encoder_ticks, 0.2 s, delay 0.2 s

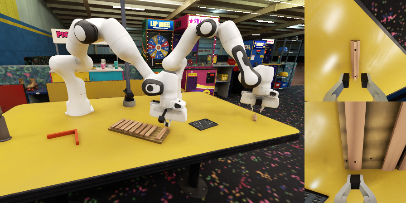R joints 31 44 20 104 -23 36 107, 473 131 36, 0 0 -100, -67 -74 0, 0. L joints -32 32 -11 120 12 29 -103, 482 759 57, 0 0 -100, 78 62 0, 22. Camera 1155 -174 401, -91 29 -30, 30 95 1
2399,2547,2273,3231,1782,2458,3265,0,1686,2413,1924,3409,2179,2380,880,22

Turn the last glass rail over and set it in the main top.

2389,2499,2290,3244,1804,2492,3255,0,1676,2465,1941,3397,2190,2340,875,22
